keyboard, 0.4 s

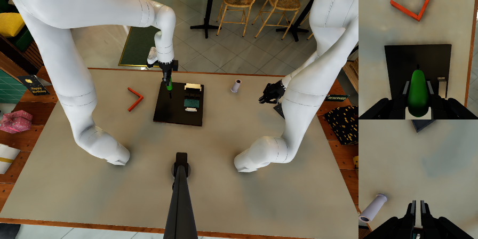R 479 688 470, -30 95 5, 4 6 -100, 9. L -57 593 532, 2 100 0, 14 0 99, 32. Camera 805, 0 89 45, 100 0 0

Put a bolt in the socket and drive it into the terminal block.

R> d87 f12 s17 k1 q2 l10 L> x10
